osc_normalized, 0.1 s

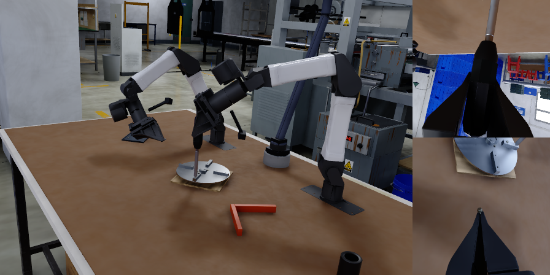R 374 -231 84, -3 77 -63, 66 49 57, 1. L 397 19 181, 62 -50 -60, 63 78 0, 29. Camera 1032 922 531, -57 -76 -31, -81 58 6

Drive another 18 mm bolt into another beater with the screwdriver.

[0.030, 0.100, 0.048, 0.084, 0.183, -0.096, 1.00, 0.000, 0.000, -0.003, 0.000, 0.000, 0.000, 0.52]
